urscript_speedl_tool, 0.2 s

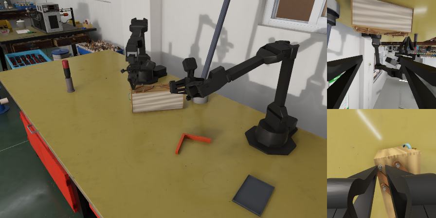R -149 512 1102, -1 100 -2, -7 2 100, 13. L 66 426 955, -39 28 88, -91 -2 -41, 66. Camera 664, 0 50 86, 100 -1 0

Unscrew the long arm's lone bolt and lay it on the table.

speedl(in_tool([0.001, -0.001, -0.008, 0.00, 0.02, 1.85]), a=5) # right
rq_move(204) # right
speedl(in_tool([0.000, 0.000, 0.000, 0.00, 0.00, 0.00]), a=5) # left
rq_move(0) # left
